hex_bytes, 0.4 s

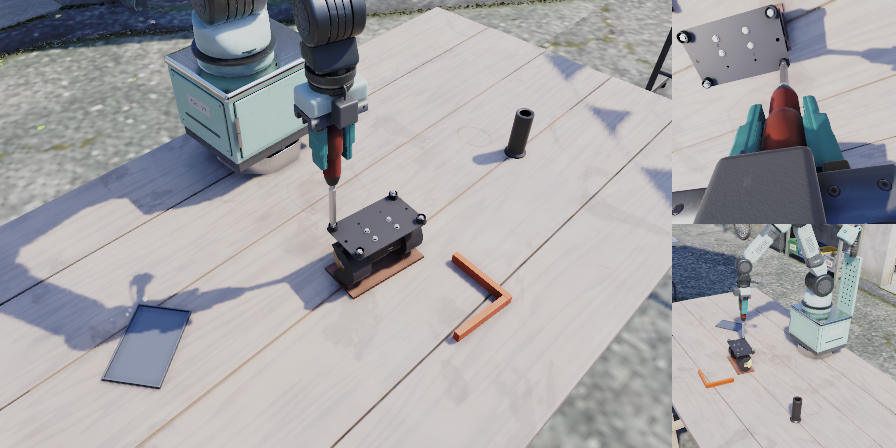R -9 547 695, 1 100 0, -84 1 -54, 34. Camera 814, 0 71 71, 100 1 0

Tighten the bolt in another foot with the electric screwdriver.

80080082B800800800FFC
